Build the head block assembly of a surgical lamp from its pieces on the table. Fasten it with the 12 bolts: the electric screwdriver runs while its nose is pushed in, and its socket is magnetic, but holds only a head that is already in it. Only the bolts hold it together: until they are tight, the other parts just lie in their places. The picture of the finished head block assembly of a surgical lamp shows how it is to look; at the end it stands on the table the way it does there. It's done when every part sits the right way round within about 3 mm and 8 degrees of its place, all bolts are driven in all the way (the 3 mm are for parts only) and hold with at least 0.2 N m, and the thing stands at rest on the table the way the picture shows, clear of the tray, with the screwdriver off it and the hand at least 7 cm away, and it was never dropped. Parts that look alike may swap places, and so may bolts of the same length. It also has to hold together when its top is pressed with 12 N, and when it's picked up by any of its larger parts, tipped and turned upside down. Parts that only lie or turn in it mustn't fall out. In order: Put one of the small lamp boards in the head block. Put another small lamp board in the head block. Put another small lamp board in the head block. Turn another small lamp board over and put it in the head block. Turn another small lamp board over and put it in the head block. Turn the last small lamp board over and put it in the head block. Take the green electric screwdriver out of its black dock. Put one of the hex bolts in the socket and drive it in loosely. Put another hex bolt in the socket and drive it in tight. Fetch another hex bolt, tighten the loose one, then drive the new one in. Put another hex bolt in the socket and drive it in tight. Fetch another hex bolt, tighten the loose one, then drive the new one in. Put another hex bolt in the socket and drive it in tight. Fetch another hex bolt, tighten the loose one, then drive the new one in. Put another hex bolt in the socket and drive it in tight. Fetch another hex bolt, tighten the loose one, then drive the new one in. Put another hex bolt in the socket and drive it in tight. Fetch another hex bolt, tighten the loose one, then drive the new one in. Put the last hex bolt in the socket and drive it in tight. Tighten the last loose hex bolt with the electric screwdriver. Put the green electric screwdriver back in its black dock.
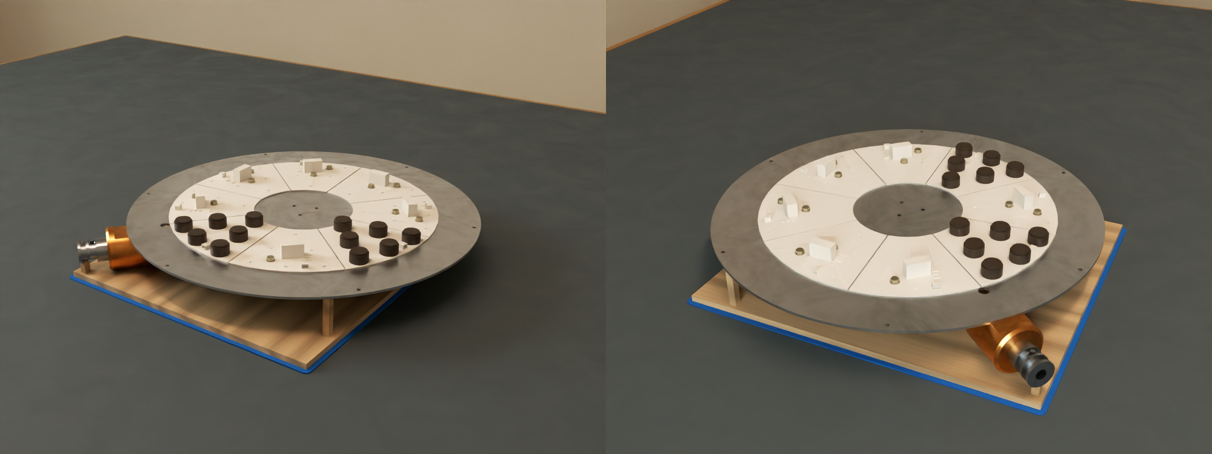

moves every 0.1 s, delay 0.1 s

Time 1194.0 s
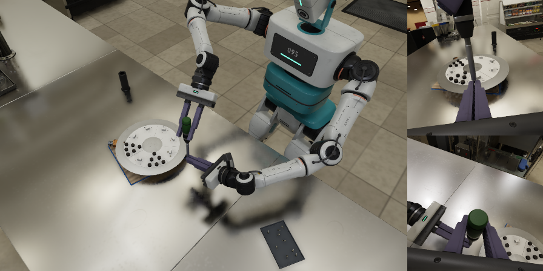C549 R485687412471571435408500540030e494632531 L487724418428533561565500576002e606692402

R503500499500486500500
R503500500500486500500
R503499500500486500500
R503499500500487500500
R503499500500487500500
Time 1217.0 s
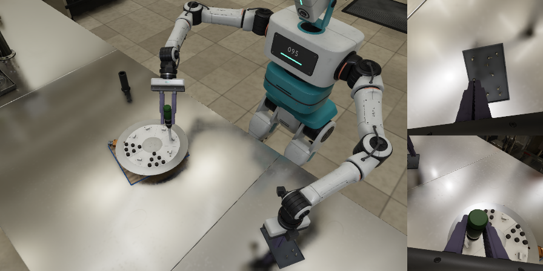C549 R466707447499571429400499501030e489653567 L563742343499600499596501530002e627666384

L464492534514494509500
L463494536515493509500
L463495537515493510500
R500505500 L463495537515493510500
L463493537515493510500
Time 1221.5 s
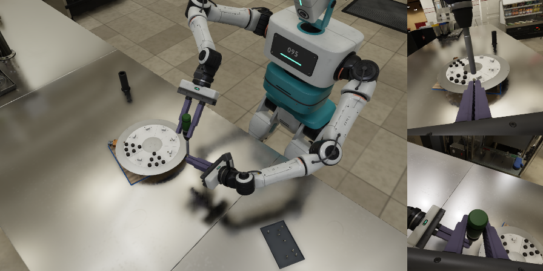C549 R484684412467571438411499546030e495631529 L487724418428533561565500576002e606692402

hold
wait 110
R500500500500499500500
R501501499500493500500
R501501498500487500500
R501501499500484500500
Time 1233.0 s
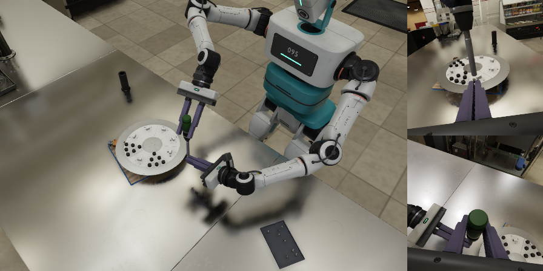C549 R485684412470571436409499542030e494632530 L487724418428533561565500576002e606692402

R502501499500484500500
R504501499499485500500
R503501499499485500500
R504501500500484500500
R503502500500484500500
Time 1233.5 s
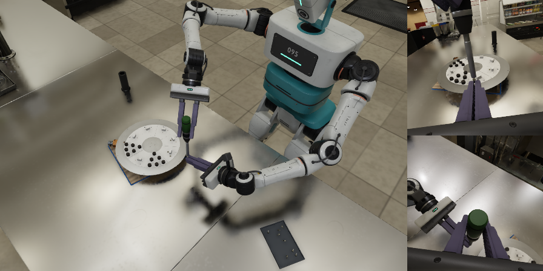C549 R486685411491571430401499513030e492638534 L487724418428533561565500576002e606692402

R503502500500484501500
R503502500500486501500
R502501500500492500500
R501501500
R501500500
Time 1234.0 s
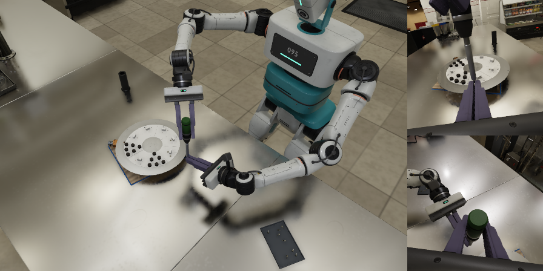C549 R488687411509571430401499487030e491645533 L487724418428533561565500576002e606692402

hold
R500500501
hold
R500501501
R500501500500498500500
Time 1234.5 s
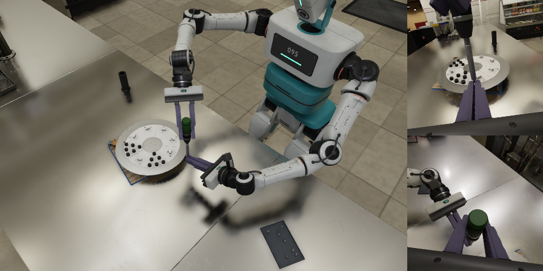C549 R488687411508571430401499487030e491645533 L487724418428533561565500576002e606692402

R502500500500493500500
R503500501500489500500
R503500501500487500500
R503500501500487500500
R503500501500487500500
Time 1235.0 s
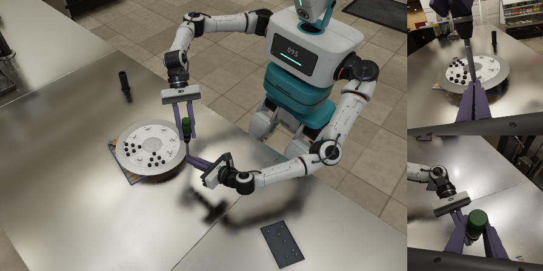C549 R489687412519571432404499473030e491648531 L487724418428533561565500576002e606692402

R503500501500487500500
R503499501500486500500
R503499501500488500500
R502499501500493500500
hold
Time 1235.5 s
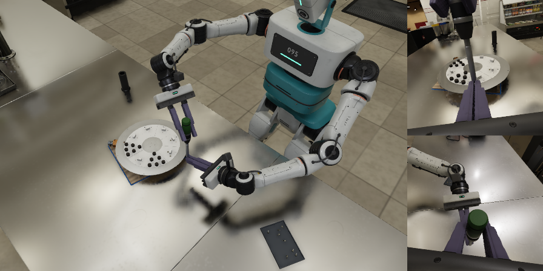C549 R490687412535571439414499449030e494651523 L487724418428533561565500576001e606692402

hold
hold
hold
hold
hold
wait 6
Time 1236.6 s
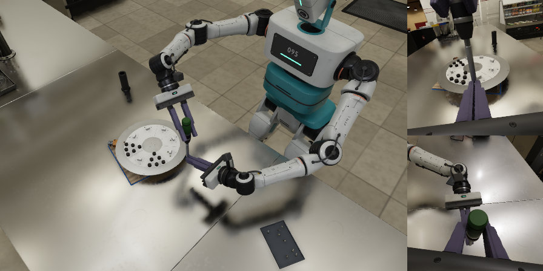C549 R490687412536571440415499448030e494651522 L487724418428533561565500576001e606692402

hold
hold
hold
hold
hold
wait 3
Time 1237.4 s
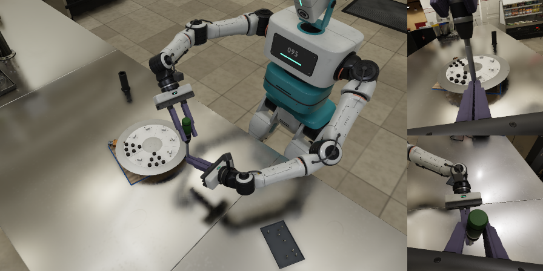C549 R490687412536571440415499448030e494651522 L487724418428533561565500576001e606692402

hold
hold
hold
hold
hold
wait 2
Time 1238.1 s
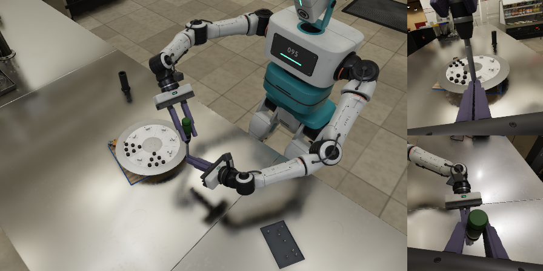C549 R490687412536571440415499448030e494651522 L487724418428533561565500576001e606692402

hold
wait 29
L500500500500500500514
L500500500500500500508
hold
hold
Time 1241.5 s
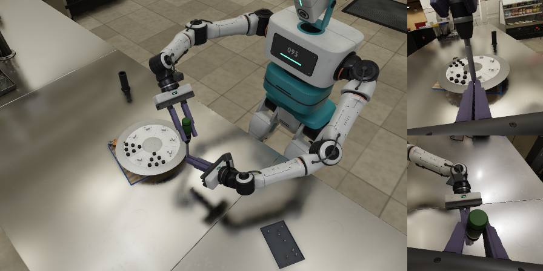C549 R490687412536571440415499448030e494651522 L487724418428533561565500576002e606692402

hold
hold
hold
hold
R500497501 L504500498
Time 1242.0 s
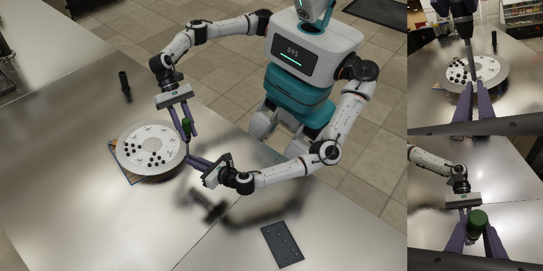C549 R490687412536571440415499448030e494651522 L487724418428533561565500576010e606692402

R499492502 L510500493
R496491509500501500500 L517500486497502499500
R491498520500503500500 L523502479492504497500
R485506530500505500500e488501537 L526504476488506496500
R482512538500505500500 L528505475486508495500
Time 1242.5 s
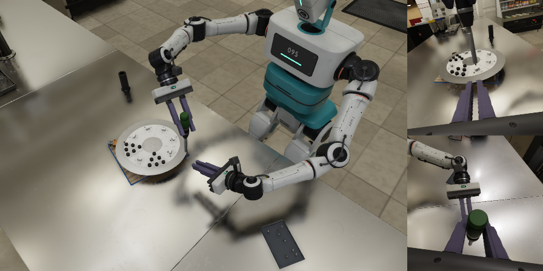C549 R488686418534571438413499451030e492650527 L495725410432540561568505573010e611690398

R481514541500505499500 L529506474485508494500
R481515541500505499500 L530506473485508494500
R482514538500505500500 L530507473485509494500
R484514534500505500500 L529507472484509494500
R488516526501504500500 L529507472484508494500
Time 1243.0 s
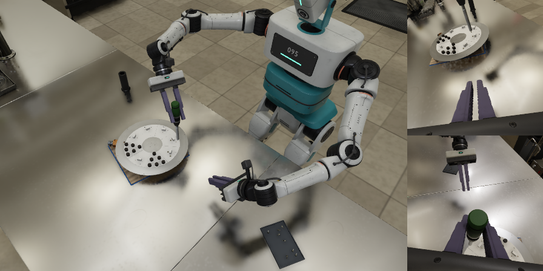C549 R478694440527571435408499460030e488654551 L511728395446563556580516558010e615681392

R493518515 L529506472485508494500
R497518507 L529506472485508494500
R499517502 L529507471484508493500
R499512500 L528506471484509494500
R500505500 L528505471485509494500
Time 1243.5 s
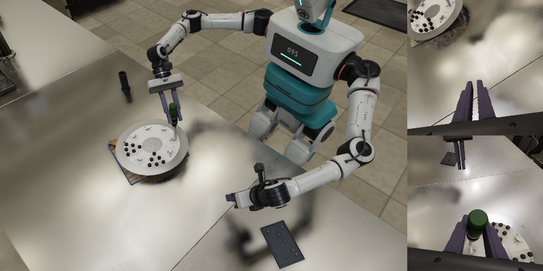C549 R475704446526571435407499462030e488659559 L527732379462583540589522539010e620674388

L529505472485508494500
L529505471485508494500
L529505471485508494500
L529505471484508494500
L529504470484508494500
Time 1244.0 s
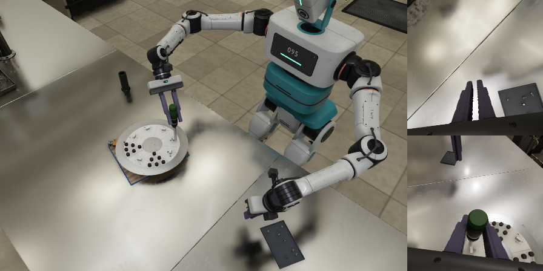C549 R475704446526571435407499462030e488659559 L543735363476595519596520518010e626669385

L528503470485508494500
L528503470485508494500
L527503470484508494500
L527503470484508494500
L528502471485508494500
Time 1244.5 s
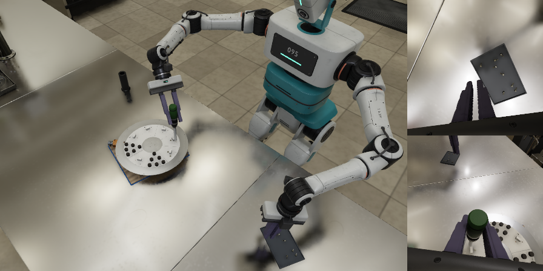C549 R475704446526571435407499462030e488659559 L559737345488599491599512497010e635666383

L527503472486508495500
L525505473486507495500
L520509478489506496500
L513512486493504497500
L507515493496502498500
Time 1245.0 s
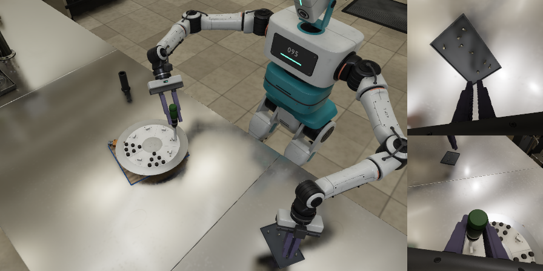C549 R475704446526571435407499462030e488659559 L572740331494595469598501482010e644665382

L503518498
L501514500499500500500
hold
L500501501
L500500500
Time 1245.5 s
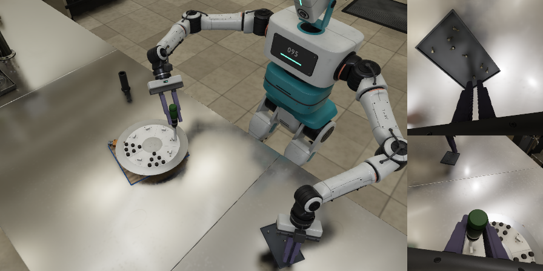C549 R475704446526571435407499462030e488659559 L573746330494594466598499481010e645668383

hold
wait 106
R500501500 L500502500
R501502500 L500505500
R501502500 L500506500
R500501500 L500506500
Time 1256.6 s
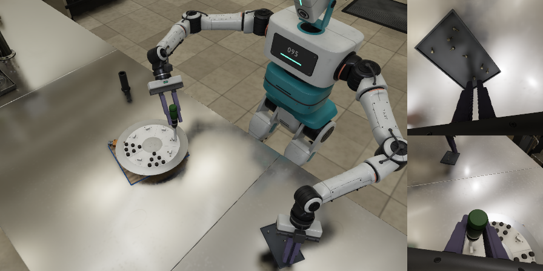C549 R475705446526571435407499462030e488659559 L573748330494594466598499481010e644668383

R500501500 L500504500
R501501500
hold
R499500501
R499499500
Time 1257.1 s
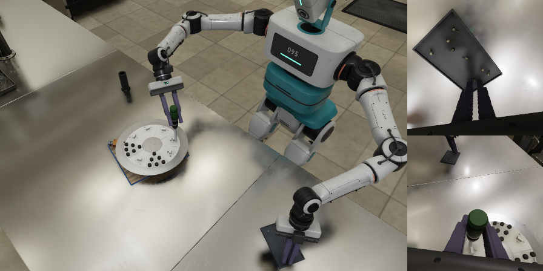C549 R475706446526571435407499462030e488660559 L573749330494594466598499481010e644669383

R499499499
R500500499
R500501500
R501502500
R500502500
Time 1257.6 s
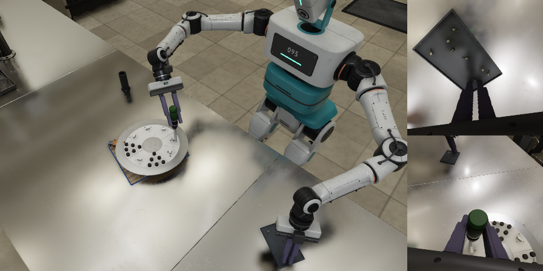C549 R475706446526571435407499462030e488660559 L573749330494594466598499481010e644669383

R500502501
hold
hold
hold
hold
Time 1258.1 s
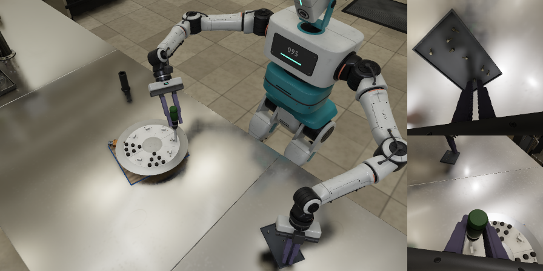C549 R475707446526571434407499463030e488660559 L573749330494594466598499481010e644669383

hold
hold
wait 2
R500501500 L500501500500500500490
R500500500
R500498500
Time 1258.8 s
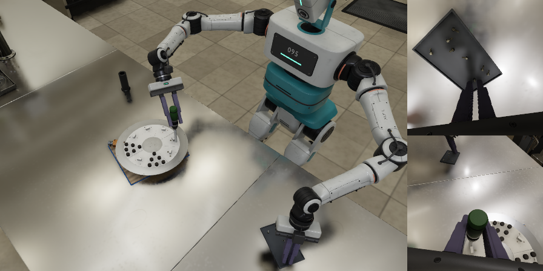C549 R475707446526571434407499462030e488660559 L573749330494594466598499481010e644669383

hold
R500499500
hold
R499500499
R500500499
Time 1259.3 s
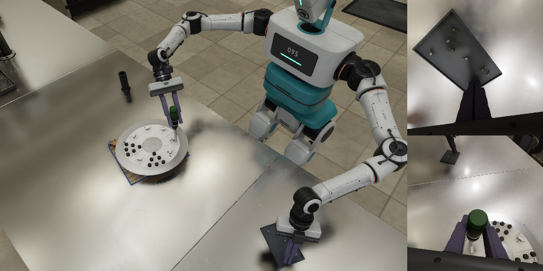C549 R475707446526571434407499462030e488660559 L573749330494594466598499481001e644669383

R501501500
hold
R500502500
R499504500
R500506501
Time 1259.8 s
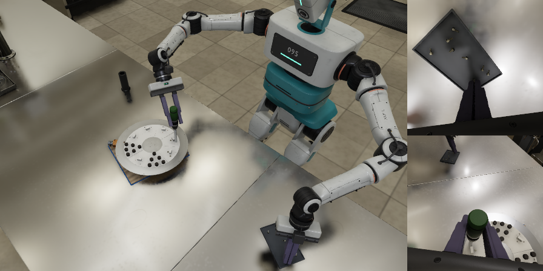C549 R475707446526571434407499463030e488660559 L573749330494594466598499481002e644669383

R500507500
hold
hold
hold
hold
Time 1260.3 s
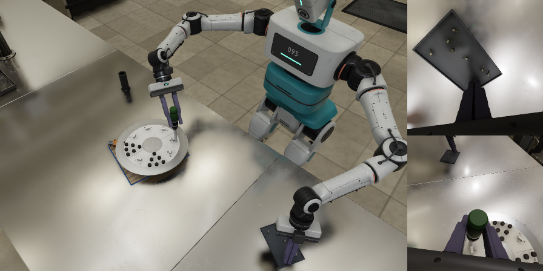C549 R475707446526571434407499463030e488661559 L573749330494594466598499481002e644669383

hold
hold
R500505500
hold
R500506500
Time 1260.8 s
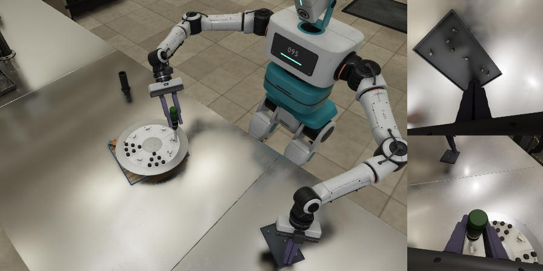C549 R475707446526571434407499463030e488661559 L573749330494594466598499481002e644669383

hold
hold
hold
hold
hold
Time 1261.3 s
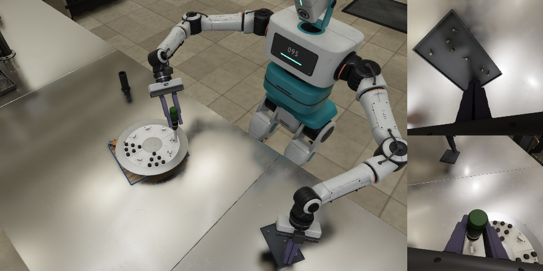C549 R475708446526571434407499463030e488661559 L573749330494594466598499481002e644669383

hold
hold
hold
R500506500
hold
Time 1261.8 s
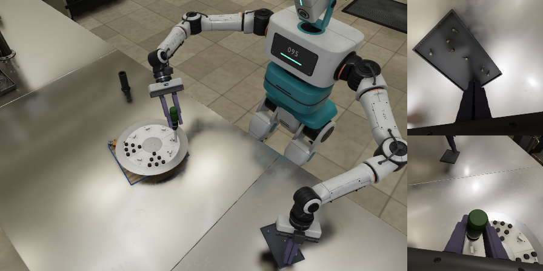C549 R475708446526571434407499463030e488661559 L573749330494594466598499481002e644669383

hold
hold
hold
hold
hold
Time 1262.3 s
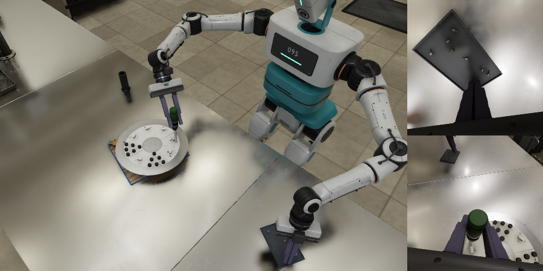C549 R475708446526571434407499463030e488661559 L573749330494594466598499481002e644669383

hold
hold
hold
R500505500
hold
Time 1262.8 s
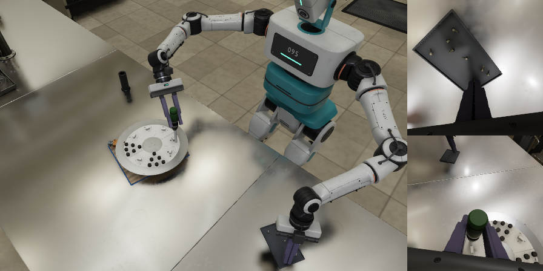C549 R475708446526571434407499463030e488661559 L573749330494594466598499481002e644669383

hold
R500505500
hold
hold
R500506500
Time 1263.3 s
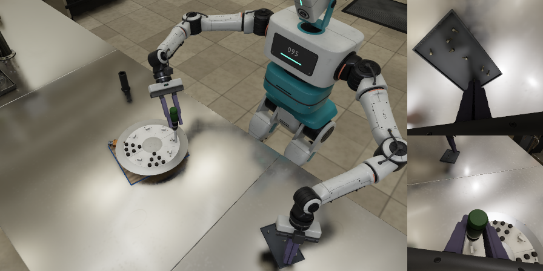C549 R475708446526571434407499462030e488661559 L573749330494594466598499481002e644669383

hold
hold
hold
hold
hold
